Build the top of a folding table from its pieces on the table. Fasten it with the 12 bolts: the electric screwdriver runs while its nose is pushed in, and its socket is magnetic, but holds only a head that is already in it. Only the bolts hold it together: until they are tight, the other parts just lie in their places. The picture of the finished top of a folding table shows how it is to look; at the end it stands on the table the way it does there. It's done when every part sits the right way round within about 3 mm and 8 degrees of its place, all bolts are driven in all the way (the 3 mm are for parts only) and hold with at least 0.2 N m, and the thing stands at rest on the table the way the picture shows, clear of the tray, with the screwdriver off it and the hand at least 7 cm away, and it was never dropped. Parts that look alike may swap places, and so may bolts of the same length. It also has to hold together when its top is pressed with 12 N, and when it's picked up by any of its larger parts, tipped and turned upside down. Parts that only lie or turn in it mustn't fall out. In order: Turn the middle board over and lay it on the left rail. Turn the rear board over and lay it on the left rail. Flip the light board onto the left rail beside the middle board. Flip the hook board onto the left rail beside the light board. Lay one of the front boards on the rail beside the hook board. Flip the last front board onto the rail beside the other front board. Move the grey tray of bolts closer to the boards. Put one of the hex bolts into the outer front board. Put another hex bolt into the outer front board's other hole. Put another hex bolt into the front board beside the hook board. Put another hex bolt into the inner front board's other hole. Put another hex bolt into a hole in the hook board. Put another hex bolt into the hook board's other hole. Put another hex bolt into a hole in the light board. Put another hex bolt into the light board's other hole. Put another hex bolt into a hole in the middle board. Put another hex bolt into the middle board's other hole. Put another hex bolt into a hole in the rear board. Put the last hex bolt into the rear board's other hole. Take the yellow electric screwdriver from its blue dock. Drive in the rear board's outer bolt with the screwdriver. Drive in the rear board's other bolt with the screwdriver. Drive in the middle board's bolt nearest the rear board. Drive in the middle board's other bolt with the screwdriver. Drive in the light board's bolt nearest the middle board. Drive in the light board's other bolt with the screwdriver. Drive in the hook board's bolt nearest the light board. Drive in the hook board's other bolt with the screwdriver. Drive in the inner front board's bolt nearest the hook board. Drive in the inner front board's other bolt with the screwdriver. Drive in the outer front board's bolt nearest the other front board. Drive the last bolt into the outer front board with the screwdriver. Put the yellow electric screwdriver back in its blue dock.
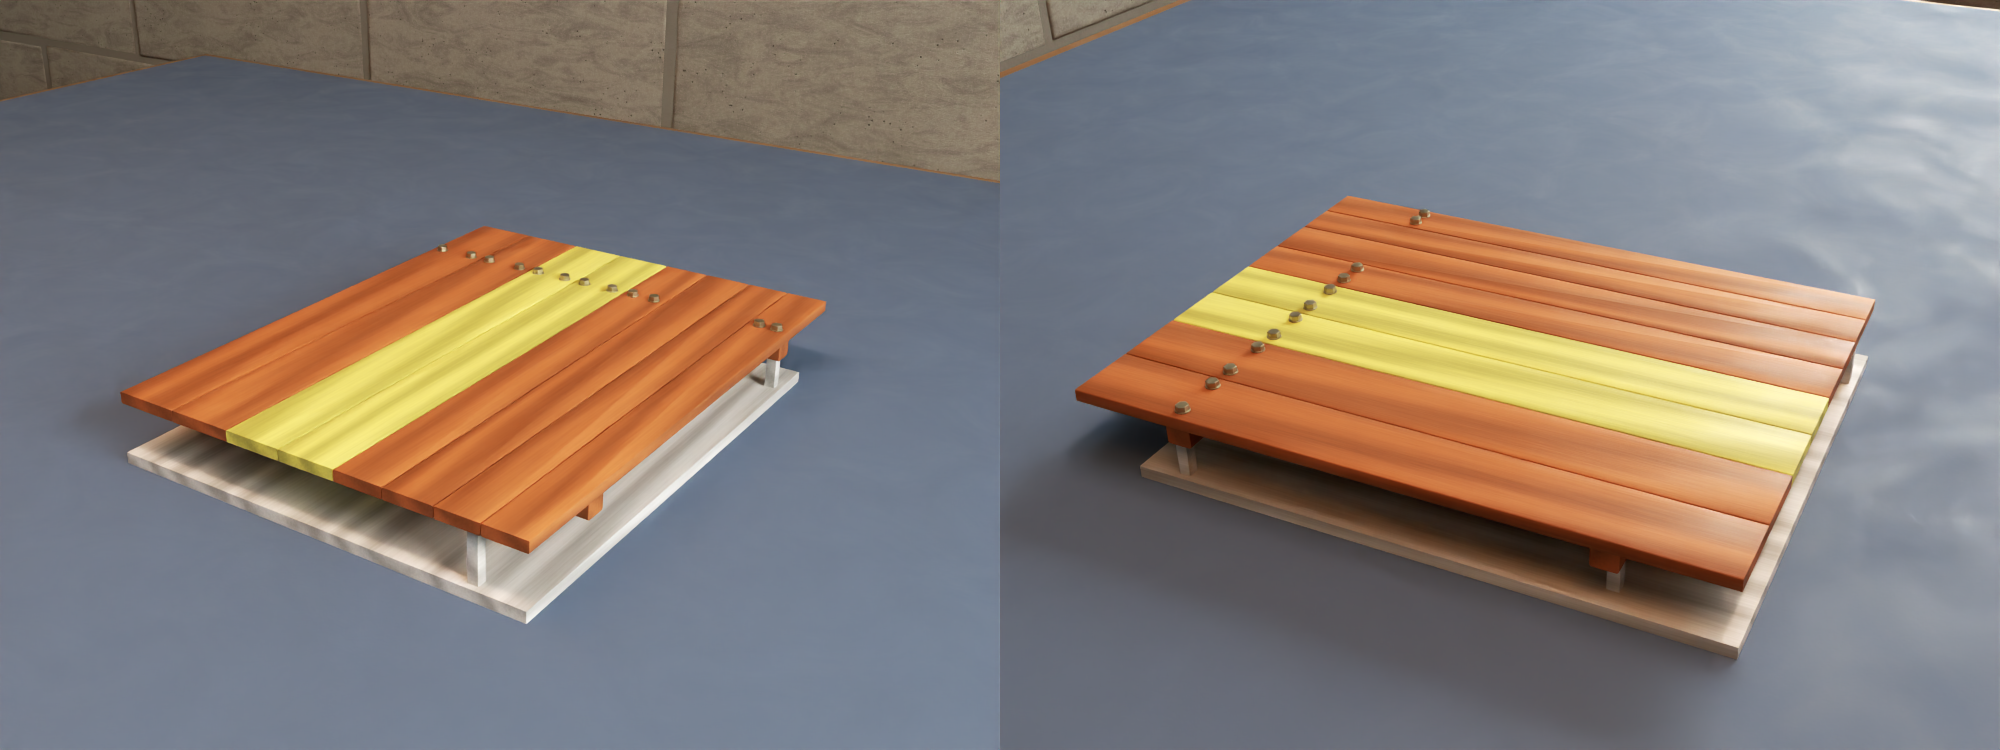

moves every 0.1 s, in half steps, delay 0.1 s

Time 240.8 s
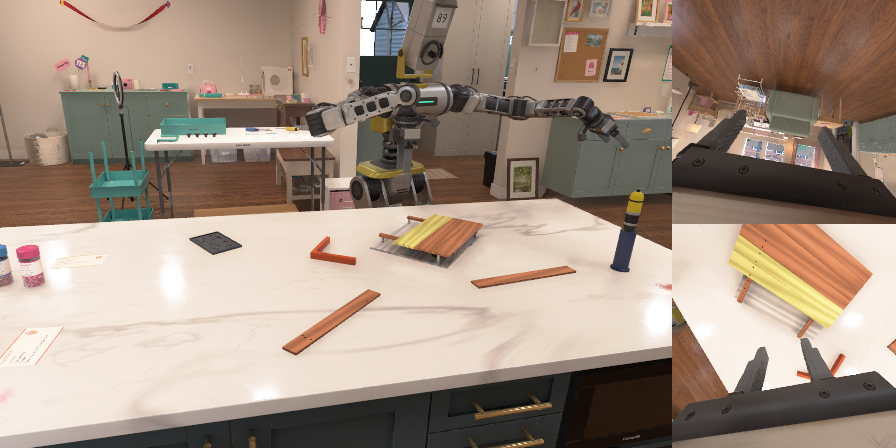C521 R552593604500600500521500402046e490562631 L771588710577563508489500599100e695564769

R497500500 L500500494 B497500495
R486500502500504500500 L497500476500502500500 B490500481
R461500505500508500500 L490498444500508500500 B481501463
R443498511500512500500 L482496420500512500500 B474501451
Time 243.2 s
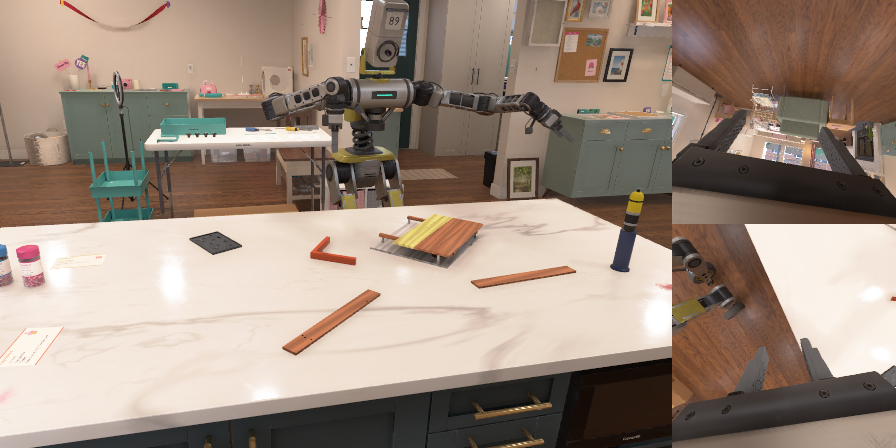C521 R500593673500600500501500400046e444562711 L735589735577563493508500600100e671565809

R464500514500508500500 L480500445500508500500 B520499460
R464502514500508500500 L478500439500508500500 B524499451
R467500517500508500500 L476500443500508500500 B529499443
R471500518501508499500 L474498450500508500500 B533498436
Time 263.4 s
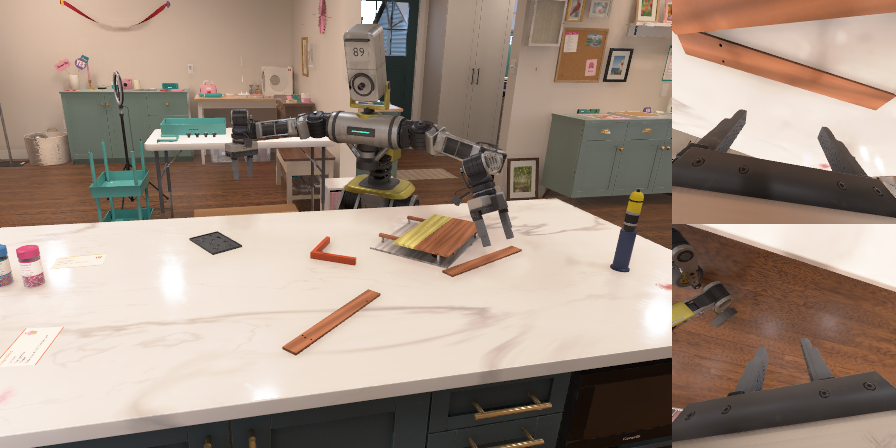C521 R416622687500600500424500435046e410592755 L614628556527588462574505567100e629591641

L498482510500454527500
L499490514500448530500
L499492514503444530500
L496492514504444529500
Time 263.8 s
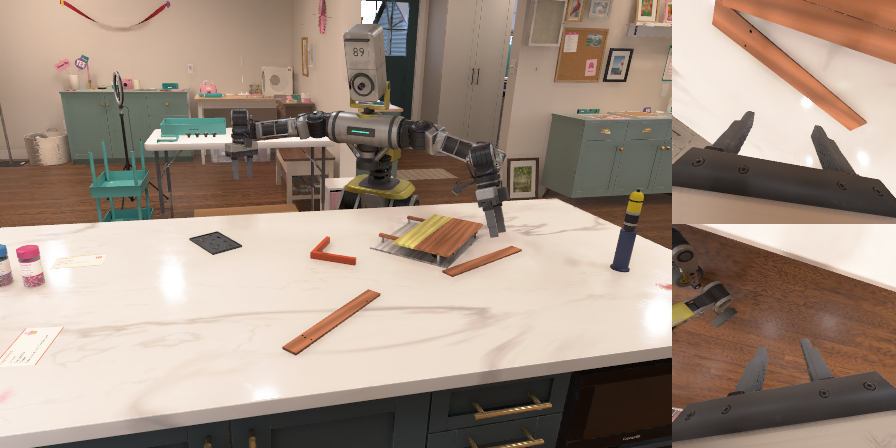C521 R416622687500600500424500435046e410592755 L613625559520594472542518589080e627591640

L496490514504444526500
L499490514506442524500
L499490514509442522500
L499490514510442520500
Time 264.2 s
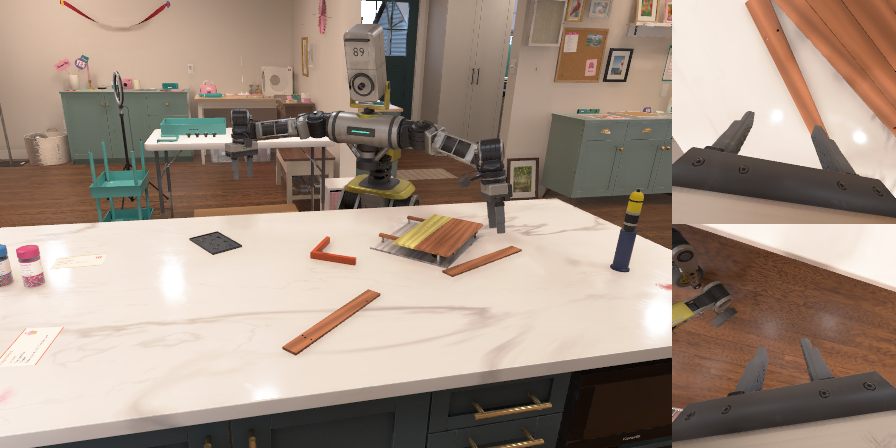C521 R416622687500600500424500435046e410592755 L613623561513597482503518598080e625591638

L498490515512442519500
L498490515510442518500
L499492511511448515500
L500492508509456510500
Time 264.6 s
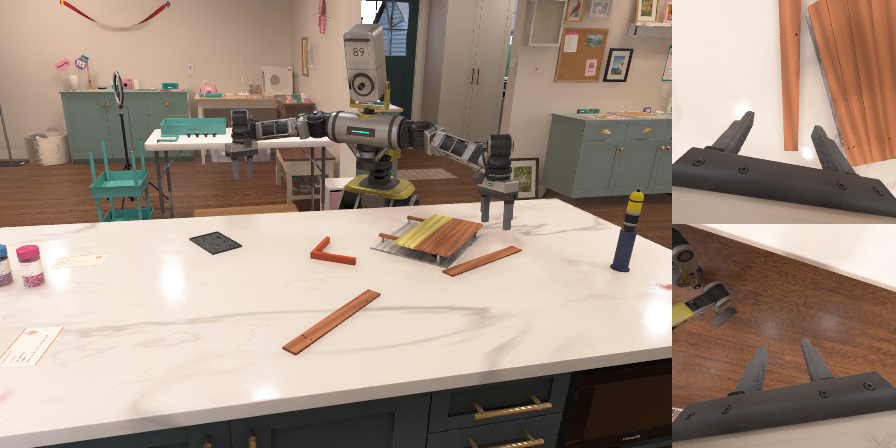C521 R416622687500600500424500435046e410592755 L613621565503600495455506589080e621589635

L498494507508468506500
L500496506505480503500
hold
hold
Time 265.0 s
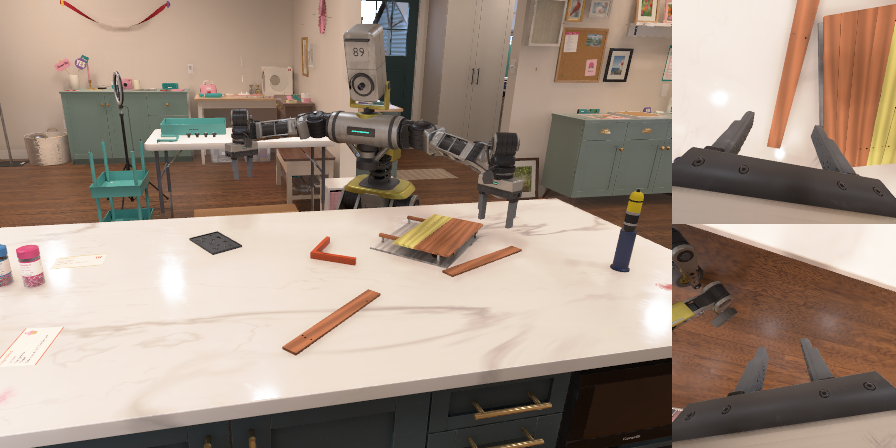C521 R416622687500600500424500435046e410592755 L612620566500600500441501580080e619588634

L500500500500500500500
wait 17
L500500500500502500474
L500502500500508500500
L499504499500516500500
L497508497500532500500
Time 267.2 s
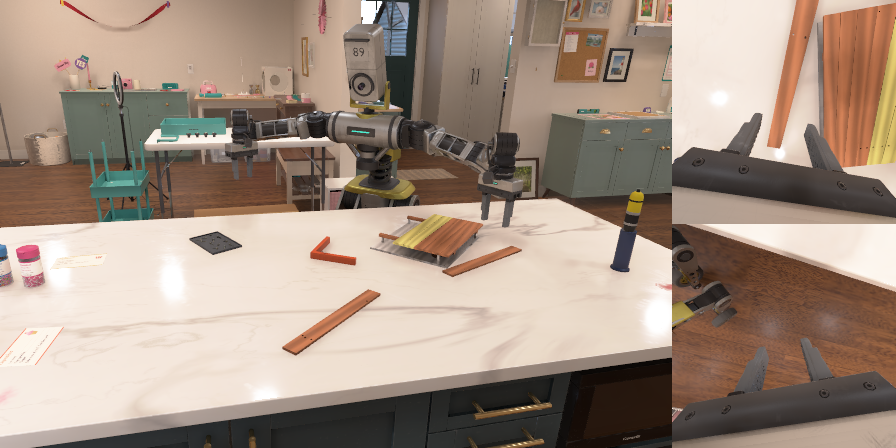C521 R416622687500600500424500435046e410592755 L612620566500600500443500582054e619588634

L495510497500546500500
L492514497500560500500
L490516495500572500500
L492518494500578500500
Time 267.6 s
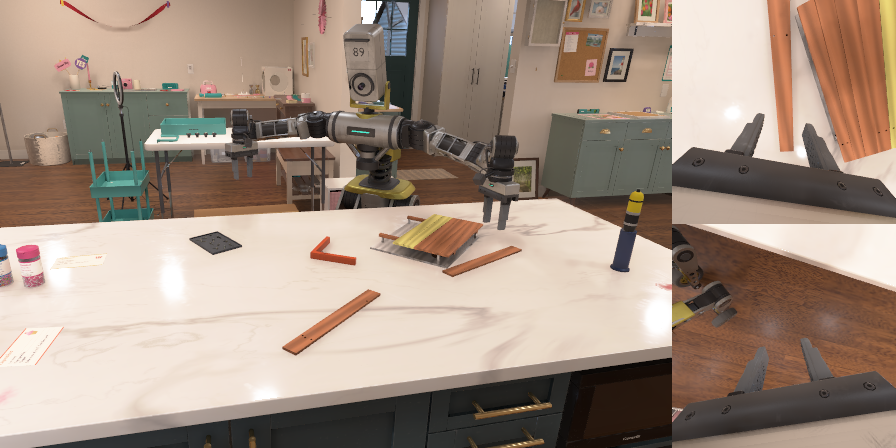C521 R416622687500600500424500435046e410592755 L611622565500600500472501596054e619589634

L492518494500578500500
L492518494500578500500
L490516492500578500500
L492516494500578500500
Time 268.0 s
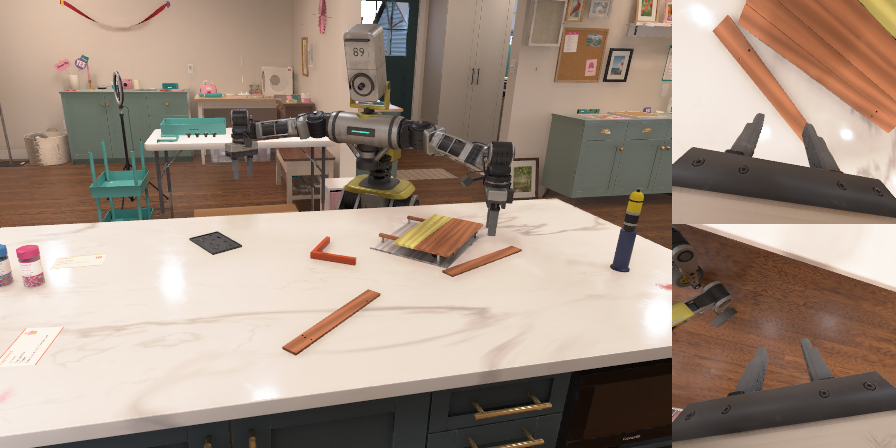C521 R416622687500600500424500435046e410592755 L610626564500600500529500596054e618589633

L492516494500578500500
L492518494500578500500
L490516495500580500500
L492516494500580500500
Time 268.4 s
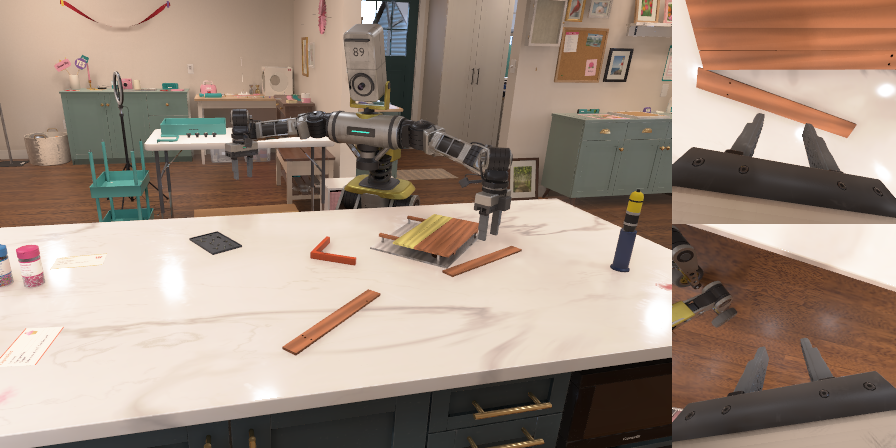C521 R416622687500600500424500435046e410592755 L608630563500600500577500563054e617590633

L493516493500578500500
L492516491500578500500
L490516492500578500500
L490518492500578500500
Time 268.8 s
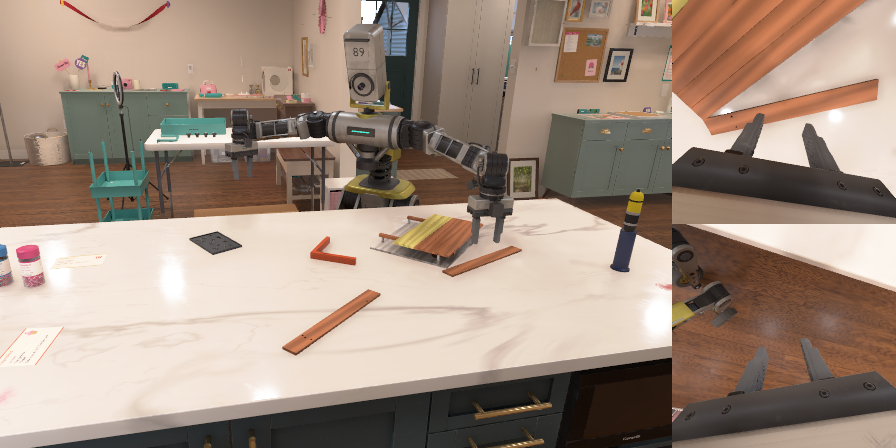C521 R416622687500600500424500435046e410592755 L606633561500600500600500510054e615590632

L492516494500578500500
L492516494500578500500
L492518494500576500500
L495520494500566500500
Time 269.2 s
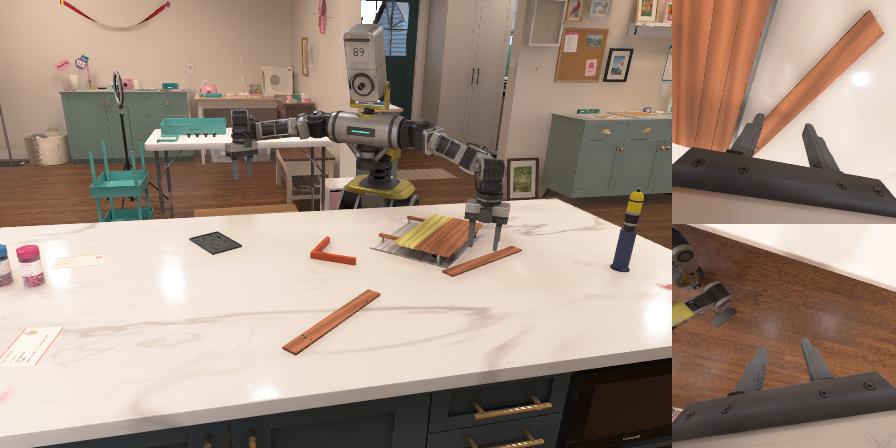C521 R416622687500600500424500435046e410592755 L604637560500600500585500447054e612591631

L496522496500554500500
L496526498500536500500
L497528500500522500500
L500528500
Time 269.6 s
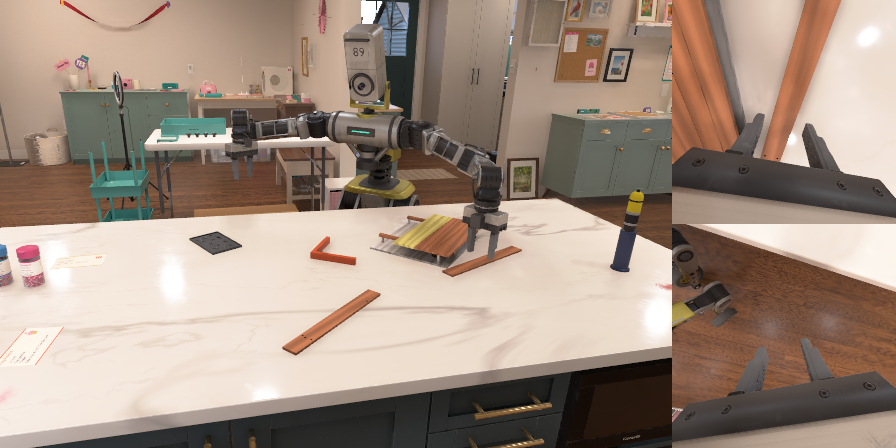C521 R416622687500600500424500435046e410592755 L603643559501600500561500421054e611592630

L500524500
L499518499
L499512499
L500506500
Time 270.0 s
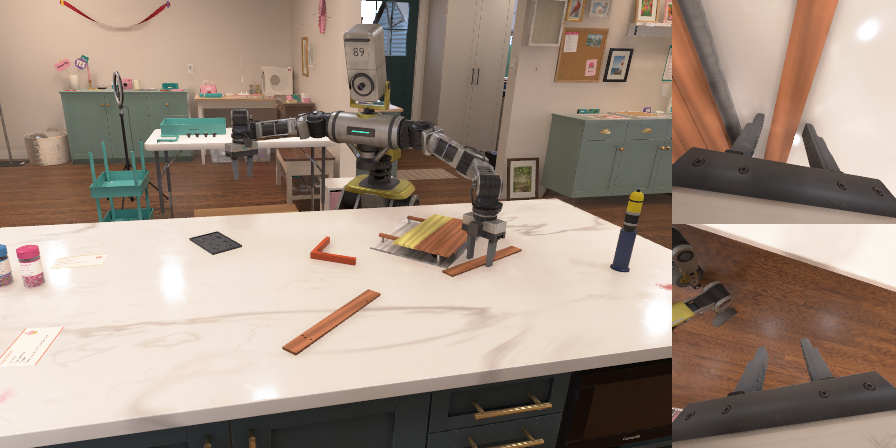C521 R416622687500600500424500435046e410592755 L603647559500600500559500419054e611594630

hold
L500504500500500500500
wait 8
L500502500500500500487
L500498500
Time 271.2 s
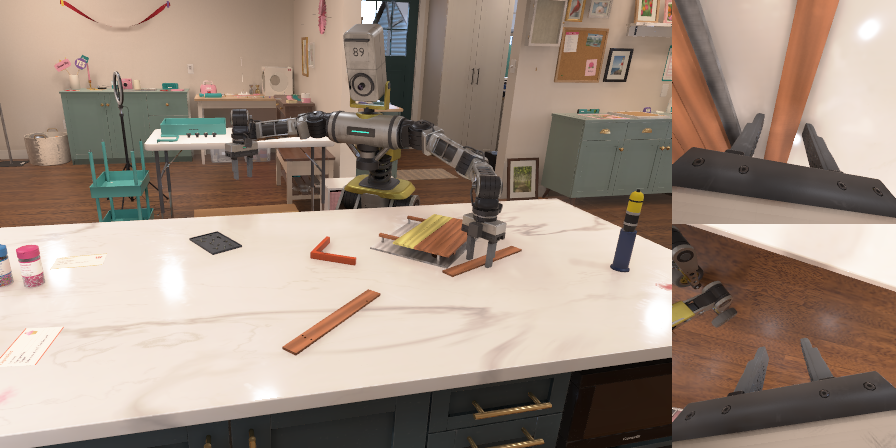C521 R416622687500600500424500435046e410592755 L603647559500600500559500419054e611594630

L501494499
hold
hold
L500500500500500500495
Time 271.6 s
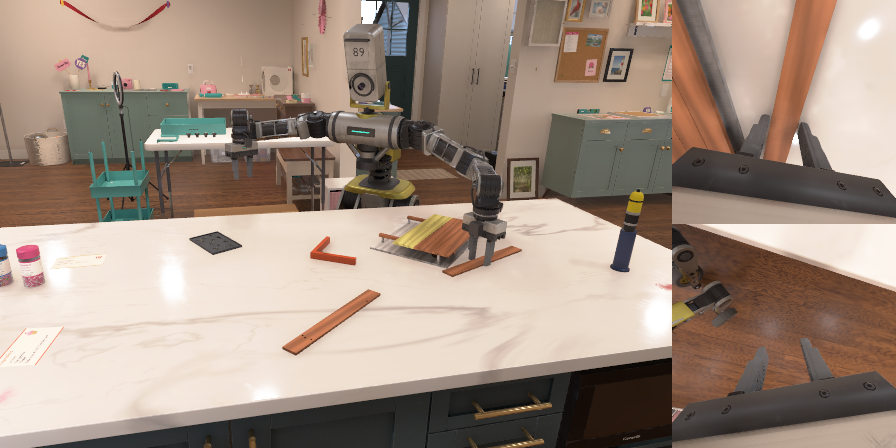C521 R416622687500600500424500435046e410592755 L603646559500600500559500419041e611593630

hold
L500500500500500500496
hold
L500500500500500500490
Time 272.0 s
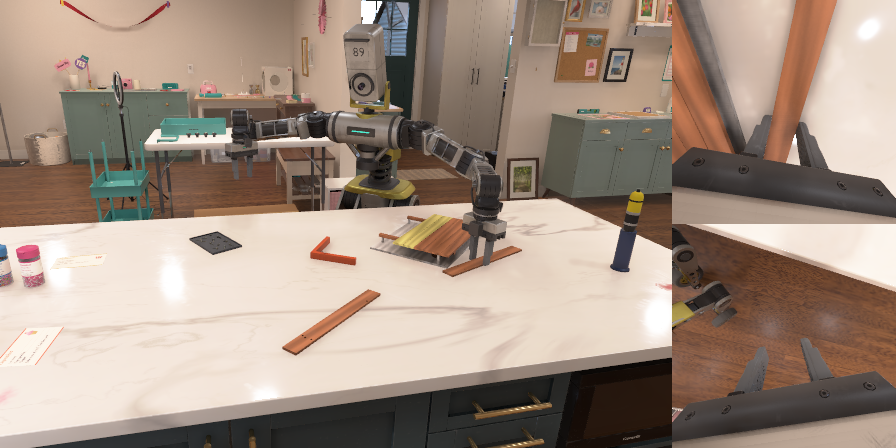C521 R416622687500600500424500435046e410592755 L603646559500600500559500419035e611593630

L500500500500500500490
L500500500500500500490
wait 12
L500498500
L501490501
L501478501
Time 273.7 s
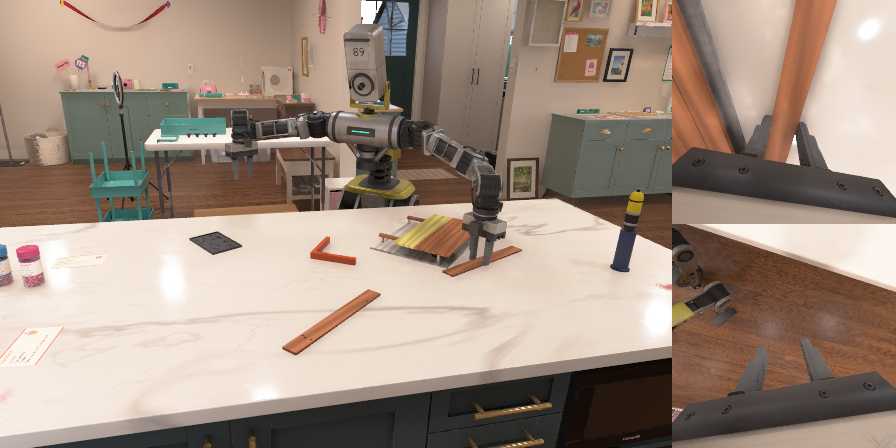C521 R416622687500600500424500435046e410592755 L603646559500600500559500419035e611593630

L499460499
L497446497
L497436500500502500500
L497436505500508500500
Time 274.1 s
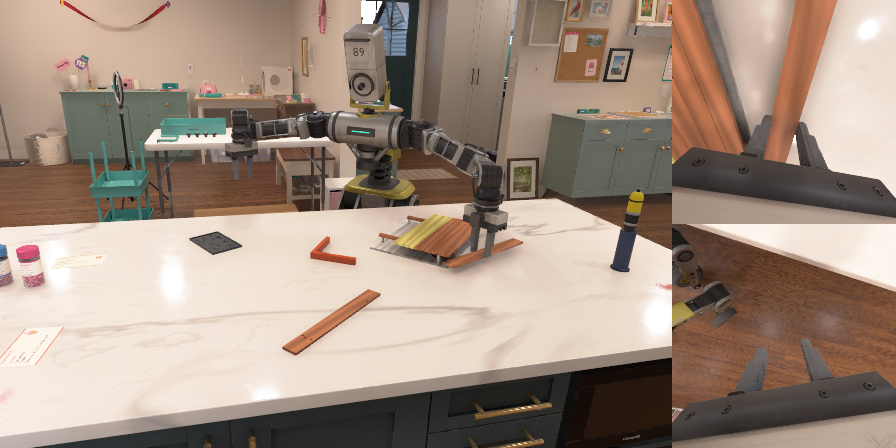C521 R416622687500600500424500435046e410592755 L603637558500600500559500419035e611589630

L491446514500518500500
L482460522500530500500
L476476530500546500500
L472490538500556500500
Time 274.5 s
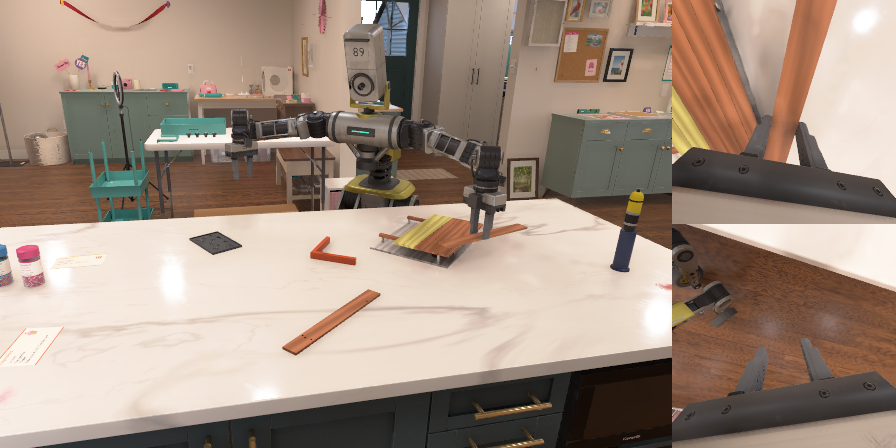C521 R416622687500600500424500435046e410592755 L600627561500600499548499412035e614587631

L469498544501560501500
L468500545503562500500
L468502545503564500500
L468502545500564500500
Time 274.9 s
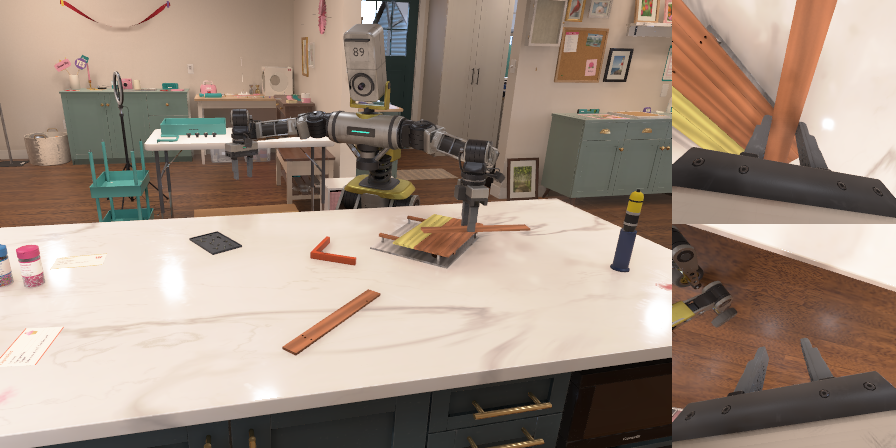C521 R416622687500600500424500435046e410592755 L594626570500600499506499400035e621588635

L468500545500562500500
L466500544501562501500
L467502541501564501500
L467502541501564501500
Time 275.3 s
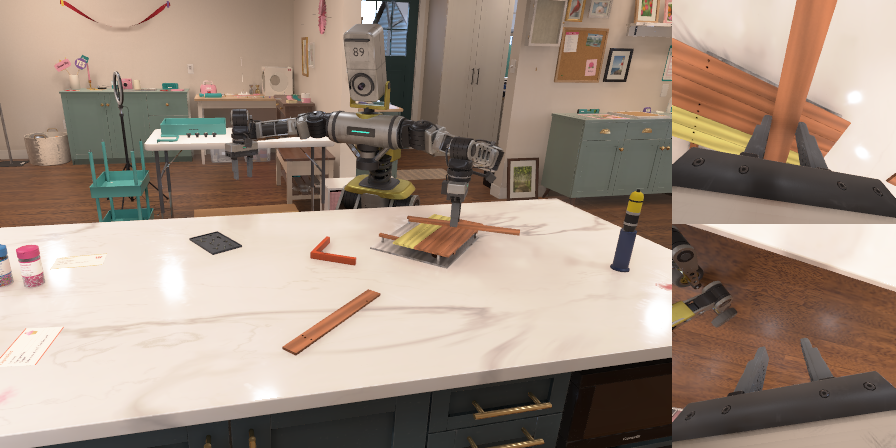C521 R416622687500600500424500435046e410592755 L587626580500600499459499409035e626589638

L466502544501562499500
L466500544501562499500
L466500544500564500500
L466500544501564501500
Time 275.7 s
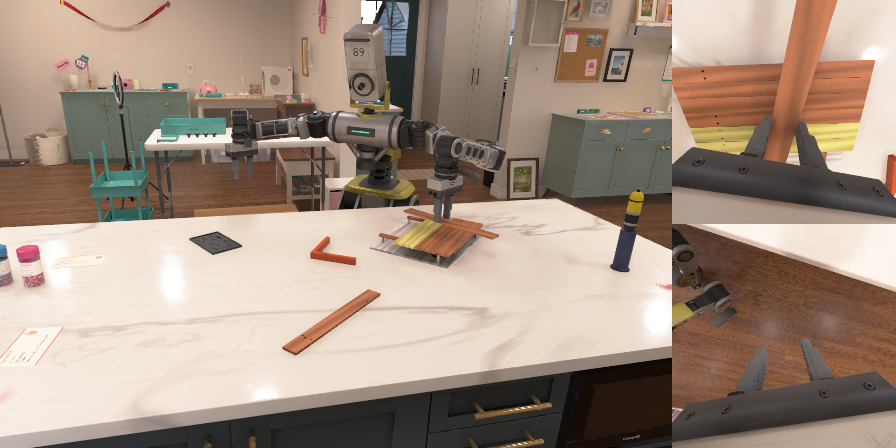C521 R416622687500600500424500435046e410592755 L580626589500600500421500438035e628589640

L467500541501562501500
L467500541500562500500
L466500544500564500500
L466500544500564500500
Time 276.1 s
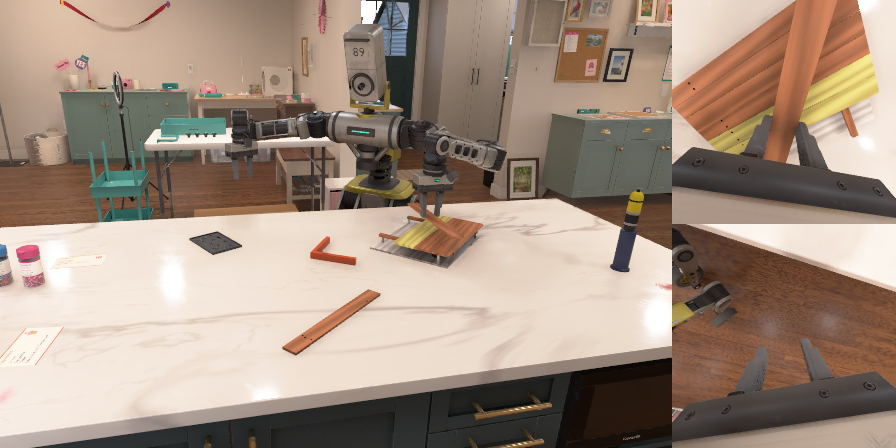C521 R416622687500600500424500435046e410592755 L573626598500600500402500481035e629589641

L466500544500562500500
L466502544501560499500
L471508539501556499500
L476514533501548501500
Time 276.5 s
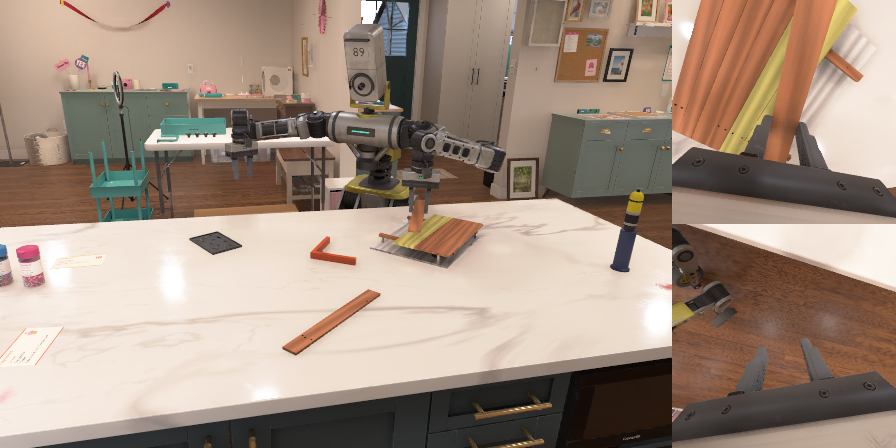C521 R416622687500600500424500435046e410592755 L565626608500600499404500528035e627590640

L482520525501536501500
L489522515500522500500
L495518507500510500500
L500514503
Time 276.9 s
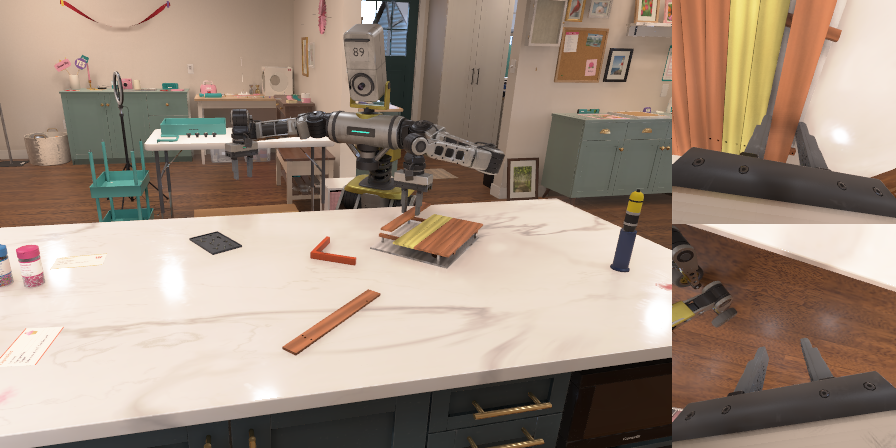C521 R416622687500600500424500435046e410592755 L561630613500600500416500554035e627591639

hold
hold
hold
hold
hold
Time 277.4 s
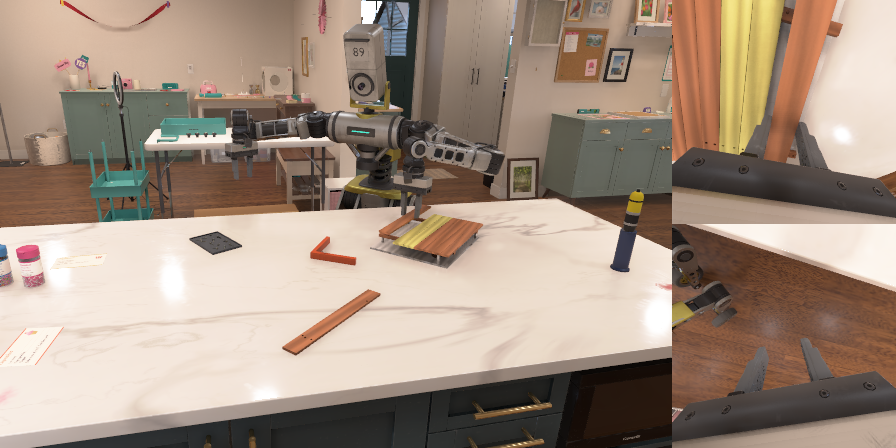C521 R416622687500600500424500435046e410592755 L561632614500600500416500555035e627592640

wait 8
L501502499
L504508496
L509516492
L509522492
L507522493
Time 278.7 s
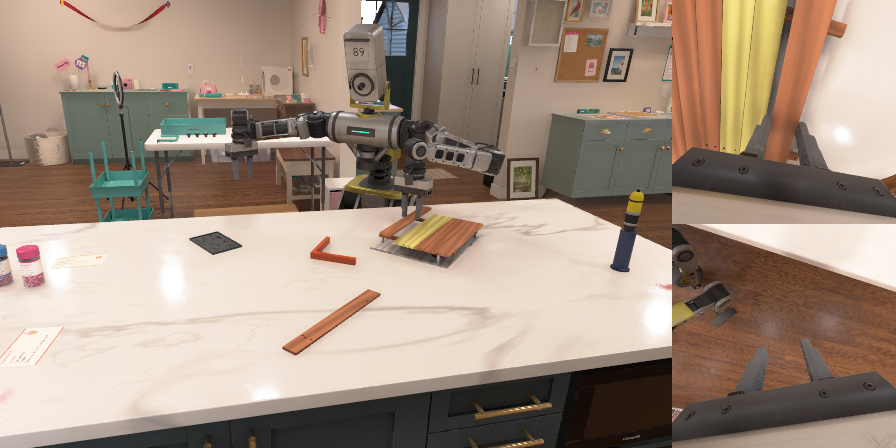C521 R416622687500600500424500435046e410592755 L562634613500600500416500555035e628592640

L504516496
L501510499
L501504499
L503500497
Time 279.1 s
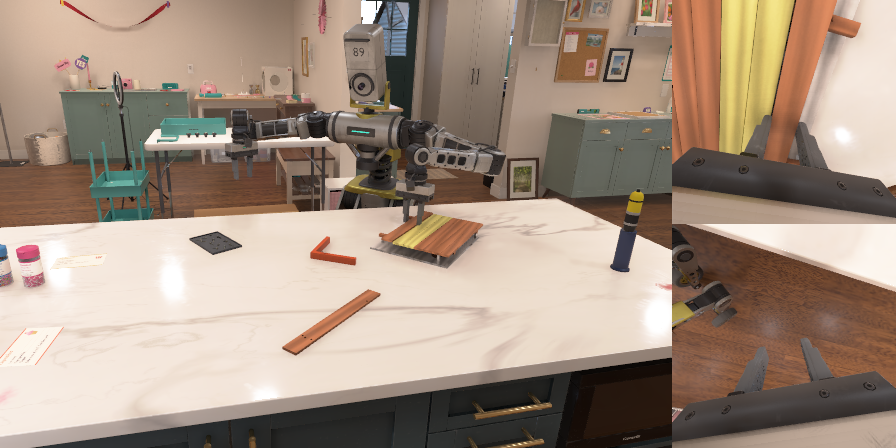C521 R416622687500600500424500435046e410592755 L563638612500600500416500555035e629593641

hold
hold
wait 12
L500502500500500500515
hold
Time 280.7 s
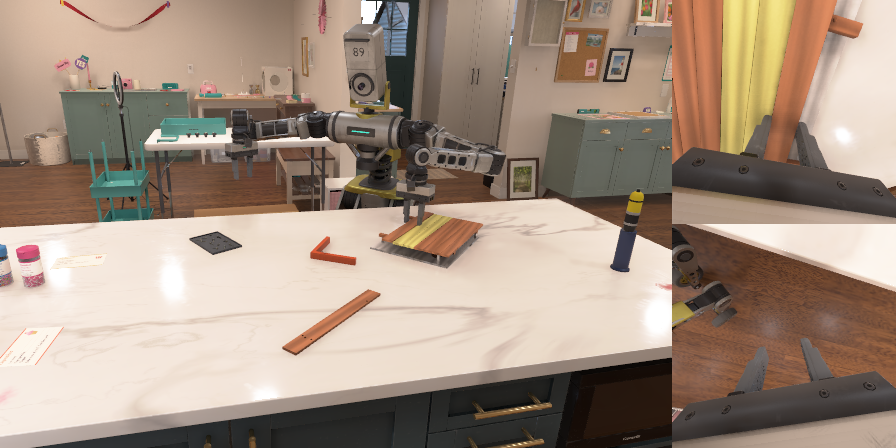C521 R416622687500600500424500435046e410592755 L564638612500600500416500555035e629593641

hold
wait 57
L500498500
L500490500
L501478499
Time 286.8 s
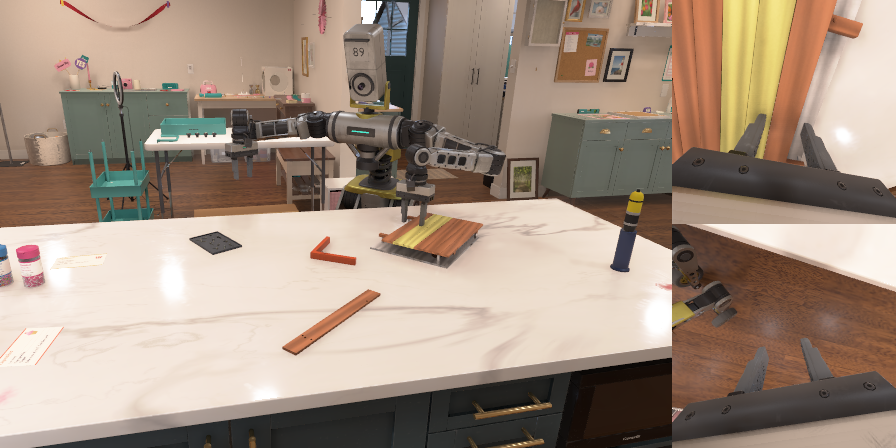C521 R416622687500600500424500435046e410592755 L564638612500600500416500555050e629593641

L504466496499494501500
L510456491496486501500
L518448481493474501500
L523448471490462504540
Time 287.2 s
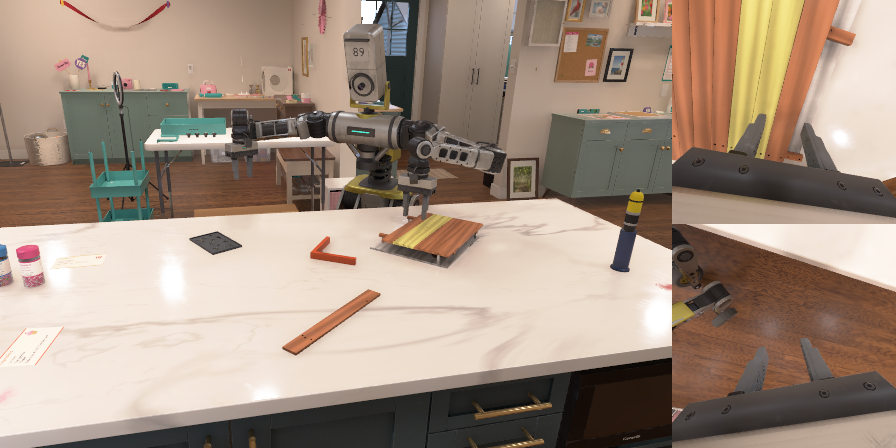C521 R416622687500600500424500435046e410592755 L565629610500600498413501549050e629590641

L532456463488448505540
L539464457487440509533
L542468454485438511500
L544468453485438511500
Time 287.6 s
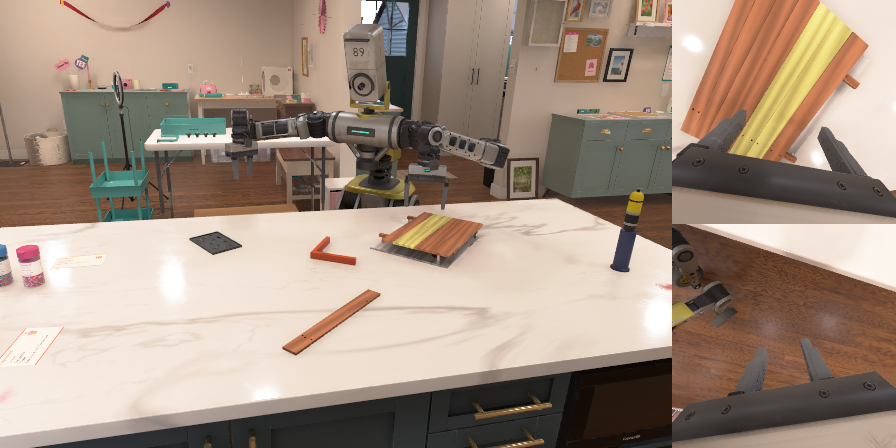C521 R416622687500600500424500435046e410592755 L571621603497599490401499517100e632587644

L541466453487438512500
L541464453488440516500
L541464453486440518500
L541464453488440519500
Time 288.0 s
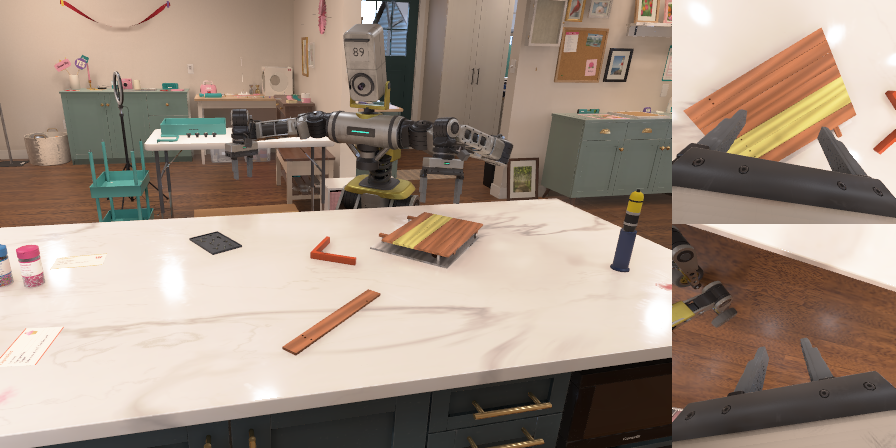C521 R416622687500600500424500435046e410592755 L580614593495597478405489471100e636585647

L539464451486440520500
L541464453487440522500e511486512
L542462454489442523500
L545462454489442526500
